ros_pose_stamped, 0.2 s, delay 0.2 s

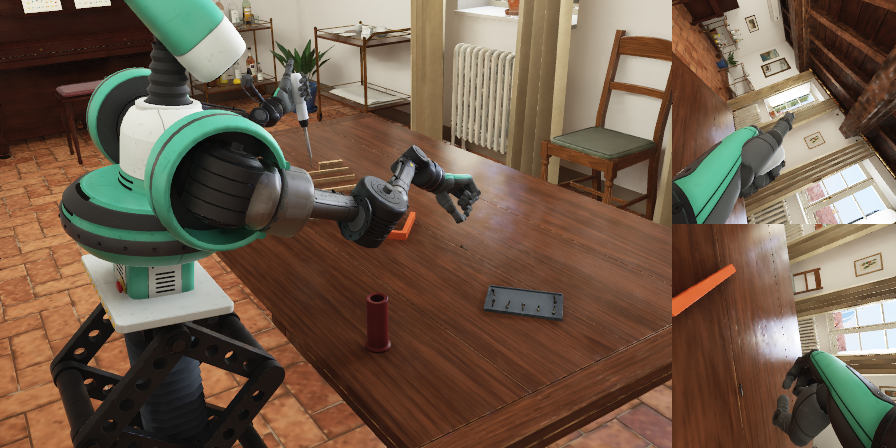R 707 16 78, 35 -47 -81, 85 53 6, 2, tips 17 34 106, 18 59 108, 6 43 74, -10 40 66, -22 39 60. L 600 527 343, 89 -30 35, -32 -95 2, 0, tips 68 -94 79, 21 -36 79, 5 -30 68, -11 -28 64, -27 -34 70. Base. Camera -230 -1033 706, 44 79 -41, 86 -50 -4
right_pose: {position: {x: 0.7071, y: 0.0164, z: 0.0784}, orientation: {x: 0.472, y: 0.827, z: -0.121, w: 0.281}}
right_gripper: {position: 0.0019}
right_thumb: {thumb_x: 0.0174, thumb_y: 0.0344, thumb_z: 0.1062}
right_index: {index_x: 0.0181, index_y: 0.0595, index_z: 0.1079}
right_middle: {middle_x: 0.0065, middle_y: 0.0432, middle_z: 0.0739}
right_ring: {ring_x: -0.0096, ring_y: 0.0398, ring_z: 0.0664}
right_little: {little_x: -0.0215, little_y: 0.0390, little_z: 0.0596}
left_pose: {position: {x: 0.6000, y: 0.5273, z: 0.3425}, orientation: {x: 0.561, y: -0.086, z: 0.811, w: 0.140}}
left_gripper: {position: 0.0000}
left_thumb: {thumb_x: 0.0683, thumb_y: -0.0942, thumb_z: 0.0787}
left_index: {index_x: 0.0211, index_y: -0.0358, index_z: 0.0788}
left_middle: {middle_x: 0.0049, middle_y: -0.0295, middle_z: 0.0677}
left_ring: {ring_x: -0.0109, ring_y: -0.0277, ring_z: 0.0643}
left_little: {little_x: -0.0269, little_y: -0.0336, little_z: 0.0696}
base: {forward: 0.0000, left: 0.0000, turn_left: 0.000}

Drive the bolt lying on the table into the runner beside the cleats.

right_pose: {position: {x: 0.7041, y: 0.0179, z: 0.0646}, orientation: {x: 0.564, y: 0.803, z: -0.063, w: 0.180}}
right_gripper: {position: 0.0022}
right_index: {index_x: 0.0180, index_y: 0.0599, index_z: 0.1078}
right_middle: {middle_x: 0.0064, middle_y: 0.0433, middle_z: 0.0742}
right_ring: {ring_x: -0.0096, ring_y: 0.0398, ring_z: 0.0666}
right_little: {little_x: -0.0214, little_y: 0.0390, little_z: 0.0593}
left_pose: {position: {x: 0.5689, y: 0.6107, z: 0.3360}, orientation: {x: 0.593, y: -0.085, z: 0.798, w: 0.060}}
left_thumb: {thumb_x: 0.0644, thumb_y: -0.0954, thumb_z: 0.0805}
left_index: {index_x: 0.0220, index_y: -0.0365, index_z: 0.0729}
left_middle: {middle_x: 0.0049, middle_y: -0.0318, middle_z: 0.0616}
left_ring: {ring_x: -0.0116, ring_y: -0.0296, ring_z: 0.0602}
left_little: {little_x: -0.0271, little_y: -0.0348, little_z: 0.0666}
base: {forward: 0.0000, left: -0.0001, turn_left: 0.000}
